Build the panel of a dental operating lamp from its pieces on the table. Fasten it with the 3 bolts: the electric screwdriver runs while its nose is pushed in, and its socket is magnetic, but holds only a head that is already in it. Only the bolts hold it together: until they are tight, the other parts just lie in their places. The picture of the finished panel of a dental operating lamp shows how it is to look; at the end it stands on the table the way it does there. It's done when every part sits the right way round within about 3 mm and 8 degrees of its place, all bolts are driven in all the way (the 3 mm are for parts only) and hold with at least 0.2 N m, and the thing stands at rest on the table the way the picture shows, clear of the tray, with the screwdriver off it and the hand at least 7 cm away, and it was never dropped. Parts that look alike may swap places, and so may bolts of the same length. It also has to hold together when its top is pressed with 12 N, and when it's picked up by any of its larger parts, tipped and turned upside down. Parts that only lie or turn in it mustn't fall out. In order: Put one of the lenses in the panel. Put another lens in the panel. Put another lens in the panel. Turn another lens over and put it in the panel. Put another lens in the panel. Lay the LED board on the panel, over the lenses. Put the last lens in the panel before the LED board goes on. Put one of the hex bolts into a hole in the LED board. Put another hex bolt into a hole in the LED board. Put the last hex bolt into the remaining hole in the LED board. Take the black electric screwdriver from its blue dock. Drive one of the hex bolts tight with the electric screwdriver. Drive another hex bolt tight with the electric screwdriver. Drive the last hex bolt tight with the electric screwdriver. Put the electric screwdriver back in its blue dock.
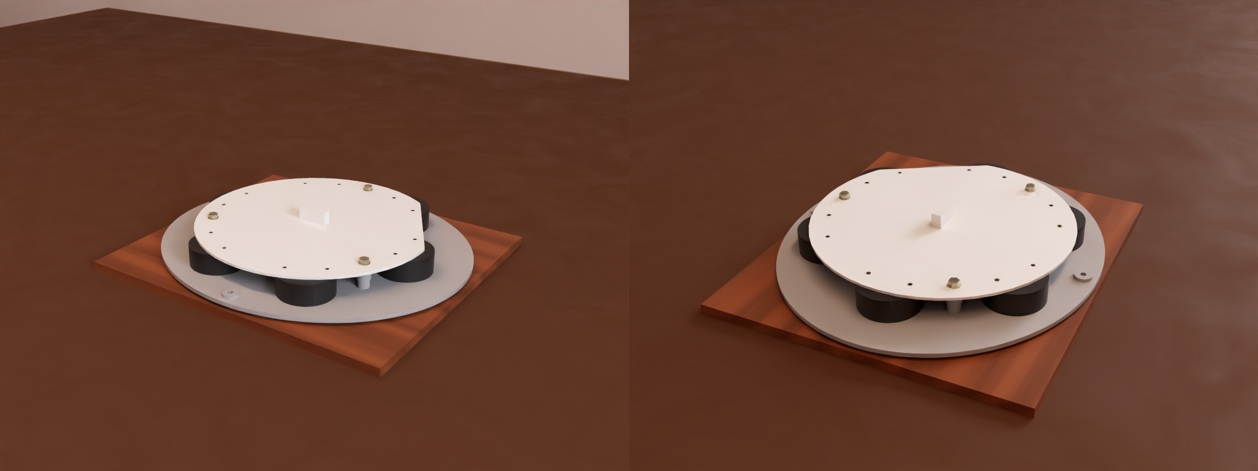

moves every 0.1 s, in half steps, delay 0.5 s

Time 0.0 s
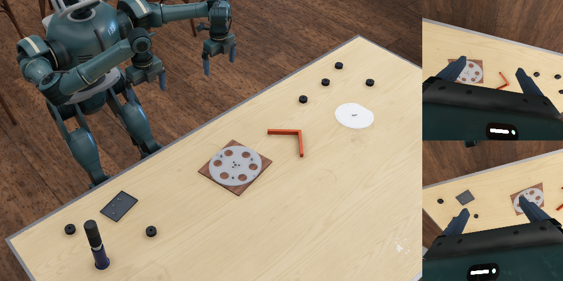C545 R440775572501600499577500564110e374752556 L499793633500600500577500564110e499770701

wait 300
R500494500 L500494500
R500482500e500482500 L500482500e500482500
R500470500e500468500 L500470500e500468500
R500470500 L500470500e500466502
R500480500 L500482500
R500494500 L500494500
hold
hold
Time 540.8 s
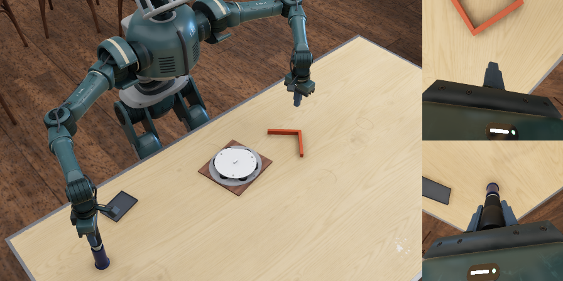C545 R404824468499600500509500400037e376772538 L575838630501600500429501571000e571770704

hold
R502504500500500500523
R502506500
hold
L500500500
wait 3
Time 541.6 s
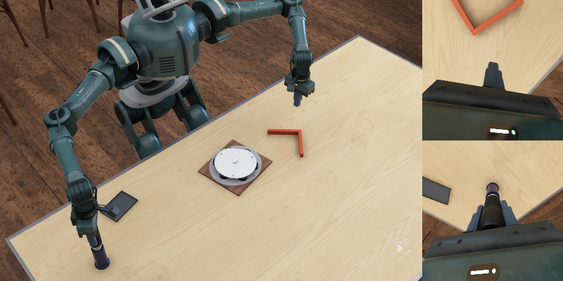C545 R404824468499600500509500400038e377772538 L575838630501600500429501571000e571770704

hold
hold
hold
hold
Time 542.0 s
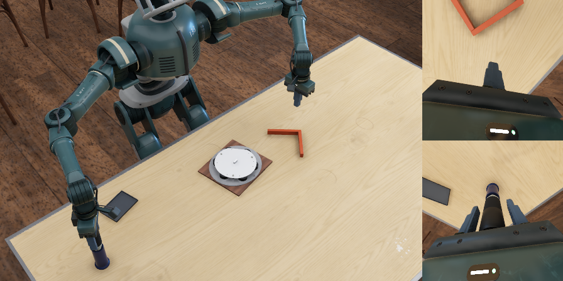C545 R404825468499600500509500400060e377772538 L575838630501600500429501571000e571770704

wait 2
R500492500
R500482500
R500466500
R500452500
R502438500
R502430500e508470497
R500432500
R500442502
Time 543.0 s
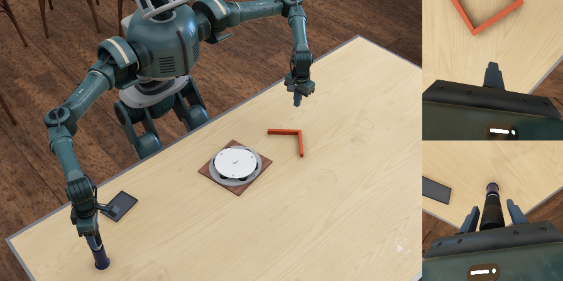C545 R404822468499600500509500400060e377772538 L575838630501600500429501571000e571770704

R500460502
R500474500
hold
R500496500
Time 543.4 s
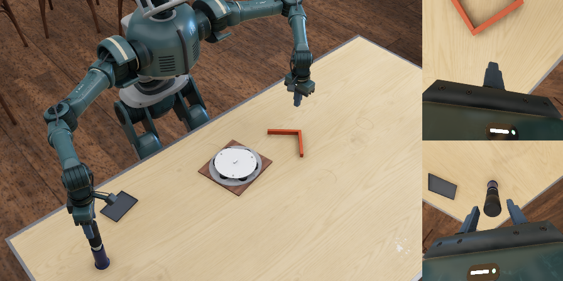C545 R405810468499600500509500400060e378767537 L575838630500600500429501571000e571769704

hold
R500500500
hold
hold
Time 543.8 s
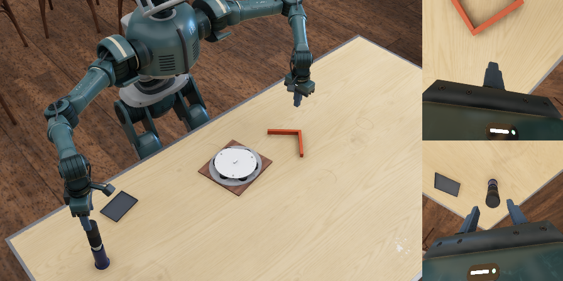C545 R405800468499600500509500400060e379764537 L575838630500600500429501571000e571769704

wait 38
L500500500500500500540
L500500500500500500540
L500500500500500500540
L500500500500500500540
L500500500500500500540
